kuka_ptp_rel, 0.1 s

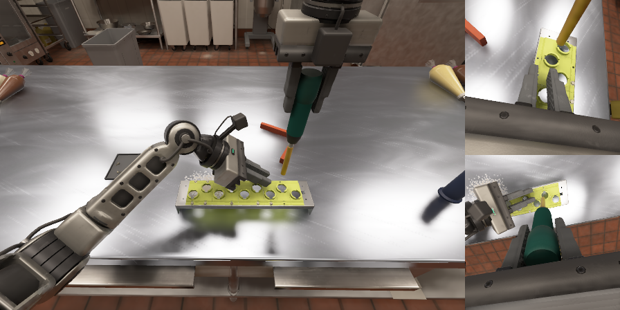R joints 108 33 -83 100 -72 103 -110, 413 -111 268, 2 1 -100, 0 -100 -1, 34. L joints 35 16 -42 99 -108 72 -39, 421 -72 70, 0 -81 -59, -100 -2 3, 13. Torso joints 327. Base. Head 0 45. Camera 122 0 442, 71 0 -71, 0 -100 0

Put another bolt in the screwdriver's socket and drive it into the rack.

R: PTP_REL {A1 2.36, A2 -0.63, A3 -2.36, A4 -4.81, A5 0.86, A6 0.21, A7 -4.34}
R: GRIP(24.6)
L: PTP_REL {A1 0.53, A2 1.88, A3 0.91, A4 1.45, A5 -0.27, A6 2.22, A7 4.74}
L: GRIP(13.4)
